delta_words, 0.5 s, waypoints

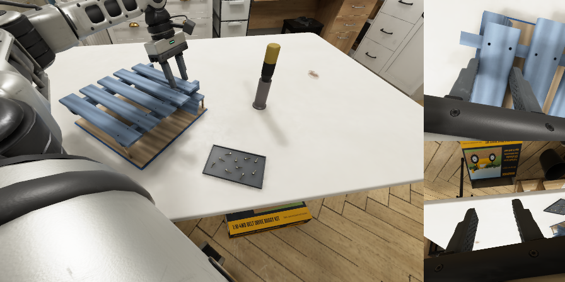R 446 213 -7, -18 87 47, -94 0 -35, 47. L -103 298 509, 21 97 -14, -57 0 -82, 43. Base. Head 39 49. Camera 397, 0 76 65, 100 0 0

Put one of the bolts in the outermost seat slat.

R away 1 L up 6 tipaway 0 open 15 B500500500 E496500
